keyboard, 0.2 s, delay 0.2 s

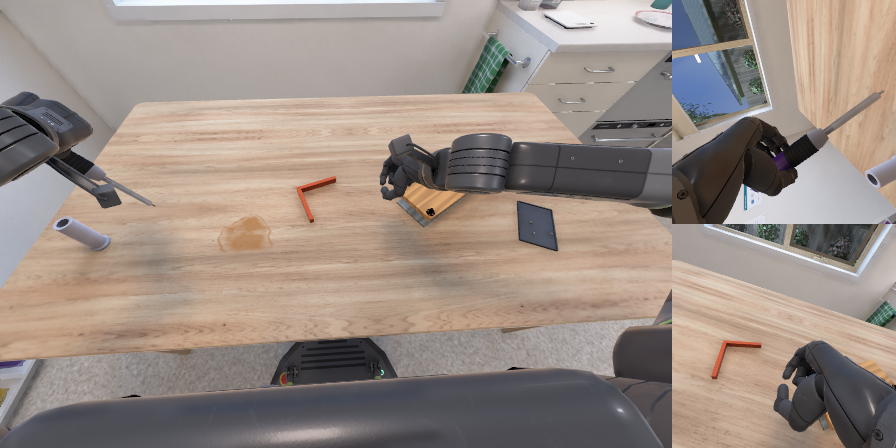R 105 387 338, -38 93 2, 3 -2 100, 1, tips 17 35 106, 18 59 107, 7 43 74, -10 40 66, -21 39 60. L -492 265 319, -85 51 13, -17 -4 -98, 23, tips 16 -27 124, 21 -66 125, 4 -65 125, -13 -65 122, -27 -62 109. Base. Head -3 53. Camera 560, 0 84 53, 100 -1 0

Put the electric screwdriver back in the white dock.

L> a31 r8 s7 j6 x15 thumb -1 0 1
